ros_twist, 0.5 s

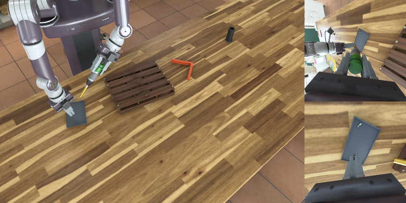R 398 -262 62, 3 17 -98, -26 95 16, 2. L 355 -82 211, 6 -71 -71, 10 71 -70, 33. Base. Camera 1205 -315 1022, -54 34 -77, 52 85 1

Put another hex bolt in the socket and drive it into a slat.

right_twist: {linear: {x: -0.028, y: 0.041, z: 0.024}, angular: {x: 0.54, y: 0.45, z: -1.64}}
right_gripper: {position: 0.000}
left_twist: {linear: {x: 0.000, y: 0.000, z: 0.000}, angular: {x: 0.00, y: 0.00, z: 0.00}}
left_gripper: {position: 0.000}
cmd_vel: {linear: {x: 0.000, y: 0.000}, angular: {z: 0.000}}
